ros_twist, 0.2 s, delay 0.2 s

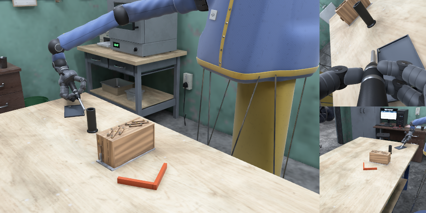R 706 -431 67, -17 88 -45, 78 -16 -60, 15, tips 0 -23 159, 15 15 158, -15 14 160. Base. Camera 939 1100 593, -39 -85 -37, -91 41 0

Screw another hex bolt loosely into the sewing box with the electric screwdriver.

twist: {linear: {x: 0.033, y: -0.012, z: -0.024}, angular: {x: -0.04, y: -0.02, z: -0.09}}
gripper: {position: 0.000}
thumb: {thumb_x: 0.000, thumb_y: 0.000, thumb_z: 0.000}
index: {index_x: 0.000, index_y: 0.000, index_z: 0.000}
middle: {middle_x: 0.000, middle_y: 0.000, middle_z: 0.000}
cmd_vel: {linear: {x: 0.000, y: 0.000}, angular: {z: 0.00}}
